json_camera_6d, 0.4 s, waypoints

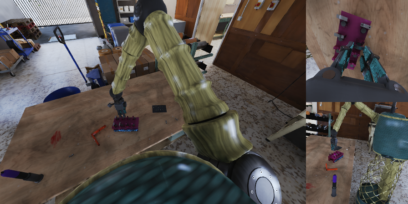R -256 98 862, -1 71 70, -4 -70 71, 30. Base. Head -27 47. Camera 1610, 0 -68 -73
{"arm": {"position": [-0.256, 0.098, 0.862], "rotation": [-0.999, 0.015, -0.035, -0.036, -0.700, 0.713], "gripper": 0.030}, "base": [0.000, 0.000, 0.000], "head": [-0.471, 0.819]}

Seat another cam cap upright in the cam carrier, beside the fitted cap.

{"arm": {"position": [-0.264, 0.108, 0.875], "rotation": [-1.000, 0.015, -0.012, -0.020, -0.732, 0.681], "gripper": 0.027}, "base": [0.000, 0.000, 0.001], "head": [-0.471, 0.819]}
